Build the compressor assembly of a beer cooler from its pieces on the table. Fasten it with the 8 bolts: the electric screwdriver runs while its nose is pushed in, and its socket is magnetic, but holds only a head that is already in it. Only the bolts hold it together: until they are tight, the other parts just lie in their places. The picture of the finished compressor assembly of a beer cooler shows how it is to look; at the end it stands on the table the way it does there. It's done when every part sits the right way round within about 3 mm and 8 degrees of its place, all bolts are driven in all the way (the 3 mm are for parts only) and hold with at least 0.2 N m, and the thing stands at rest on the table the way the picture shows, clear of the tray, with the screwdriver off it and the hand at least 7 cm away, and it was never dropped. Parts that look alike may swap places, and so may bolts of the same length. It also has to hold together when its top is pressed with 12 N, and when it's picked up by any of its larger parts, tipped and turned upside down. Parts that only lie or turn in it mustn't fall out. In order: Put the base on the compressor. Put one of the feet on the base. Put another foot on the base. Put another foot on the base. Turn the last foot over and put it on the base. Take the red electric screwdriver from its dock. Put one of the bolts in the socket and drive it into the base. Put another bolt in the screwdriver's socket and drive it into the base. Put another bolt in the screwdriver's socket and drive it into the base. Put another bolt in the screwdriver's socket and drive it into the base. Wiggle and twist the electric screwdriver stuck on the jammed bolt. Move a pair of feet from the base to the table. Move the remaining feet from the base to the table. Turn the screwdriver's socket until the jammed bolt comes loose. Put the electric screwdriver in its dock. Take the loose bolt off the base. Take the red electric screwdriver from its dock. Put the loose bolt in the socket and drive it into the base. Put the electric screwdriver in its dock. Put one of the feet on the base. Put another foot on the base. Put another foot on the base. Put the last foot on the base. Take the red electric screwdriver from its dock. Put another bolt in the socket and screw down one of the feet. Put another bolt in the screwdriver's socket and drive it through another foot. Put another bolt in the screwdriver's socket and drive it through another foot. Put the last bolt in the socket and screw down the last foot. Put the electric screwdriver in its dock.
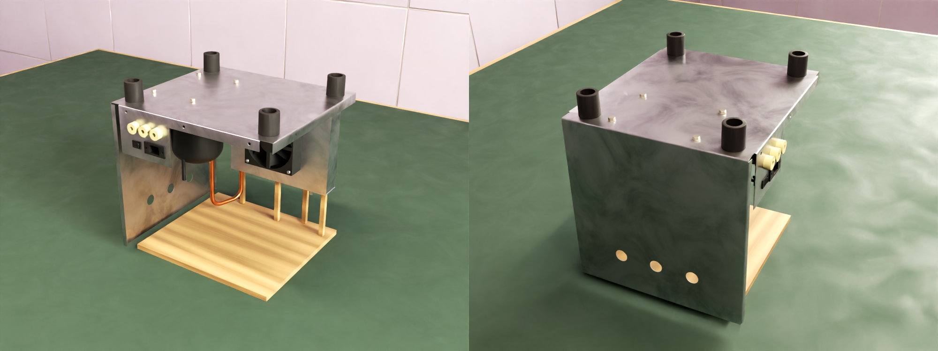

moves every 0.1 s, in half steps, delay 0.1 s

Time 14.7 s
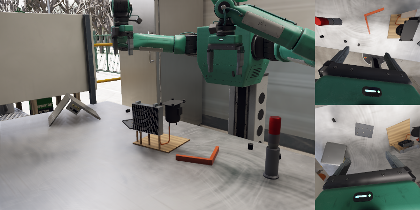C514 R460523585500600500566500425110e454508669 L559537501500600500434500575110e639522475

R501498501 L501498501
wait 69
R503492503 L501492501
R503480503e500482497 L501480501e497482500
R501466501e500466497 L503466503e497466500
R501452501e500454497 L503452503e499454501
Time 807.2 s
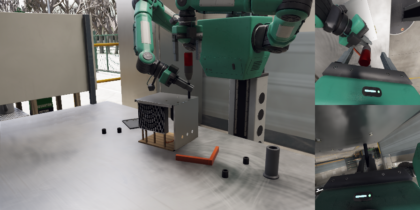C514 R535556529585550482527490596014e488464608 L530527532500600501593500538086e609480483

hold
R501498501
R501498501501508501500
R501498499499522501500
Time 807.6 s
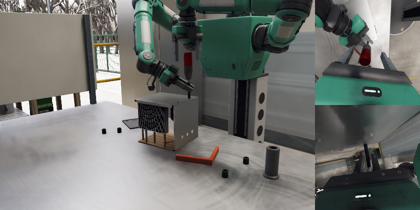C514 R535556529583551478531490594024e488463608 L530527532500600501593500538086e609480483

R500498497499532501500
R497498500499536501500
R497498500499536501500
R499498499499536501500
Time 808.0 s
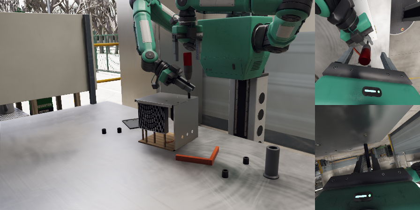C514 R534556528575551459552491585024e483461616 L530527532500600501593500538086e609480483

R499498499499536501500
R497498500499536501500
R497498500499536501500
R499498499499536501500
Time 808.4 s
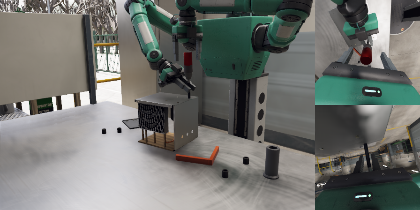C514 R534556527561551440573492568024e473466625 L530527532500600501593500538086e609480483

R500498500499536501500
R500500503499536501500
R497500503500536503500
R492500500500536503500
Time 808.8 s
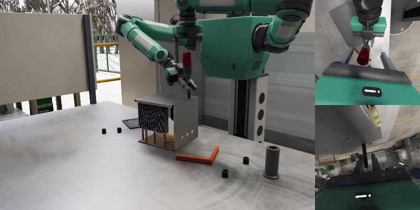C514 R534556527542552426589493546024e458498639 L529527532500600501593500538086e609480483

R495496497497536503500
R496498498497538503500
R496498498499538501500
R497498500497538500500
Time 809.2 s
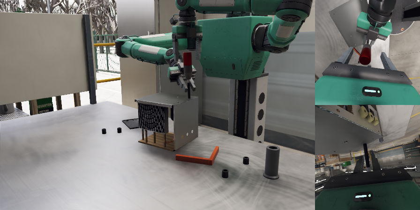C514 R532556527519552417598495520024e458519640 L530527532500600501593500538086e609480483

R497498500497528500500
R501498501499514501500
hold
hold
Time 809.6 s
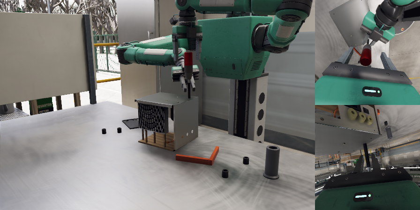C514 R531556527508551414600496506024e460525637 L530527532500600501593500538086e609480483

hold
R501498501500500500476
hold
hold
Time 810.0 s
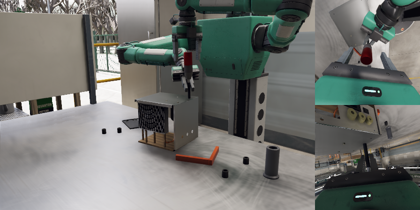C514 R531556527508551414600496506010e460525637 L530527532500600501593500538086e609480483

hold
hold
hold
R503500500500490500500
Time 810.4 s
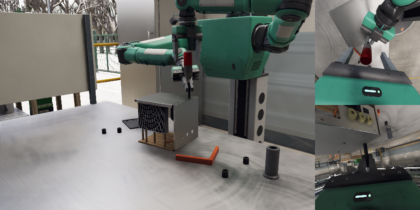C514 R531556527508551414600496506010e460525637 L530527532500600501593500538086e609480483

R506500500499476501500
R507500502500466500500
R507500502500464500500
R508500503500464500500
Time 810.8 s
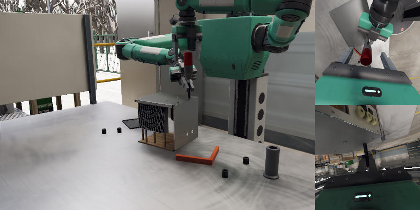C514 R532556527527551419596495529010e457516641 L529527532500600501593500538086e609480483

R511500503499464501500e500408494
R511500503500464500500 Le497500500
R514500504499464499500
R510500502499468499500
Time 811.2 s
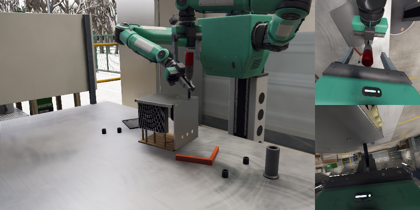C514 R534556527550550429583496556010e460490637 L529527532500600501593500538086e609480483

R508500503500468500500e592328417
R507500505500466503500
R507498505500464503500e570434440
R507498507501462501500e548470452
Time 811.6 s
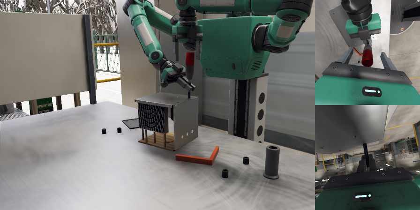C514 R535556528565550443568495573010e477462622 L530527532500600501593500538086e609480483

R505498506499462501500
R505498506499464501500
R505498506499464501500
R505498506499464501500
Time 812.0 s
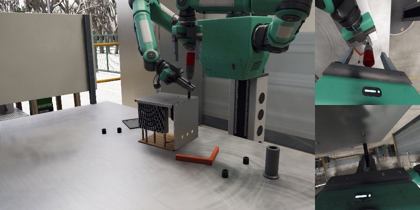C514 R535556529578551463545495589010e484461614 L530527532500600501593500538086e609480483

R505498506500464500500
R505498506500468500500
R504498504497482500500
hold
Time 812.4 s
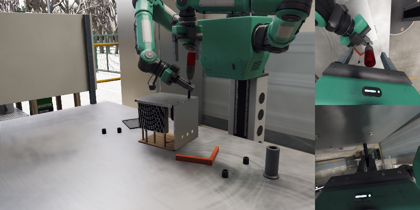C514 R536556530584551481524495597010e488463608 L530527532500600501593500538086e609480483

hold
hold
hold
hold
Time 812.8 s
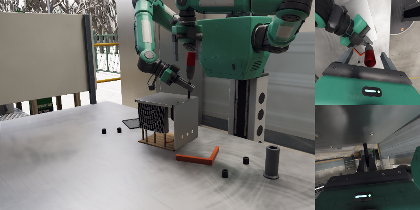C514 R536556530584551481524496597010e488463608 L530527532500600501593500538086e609480483

hold
hold
hold
hold
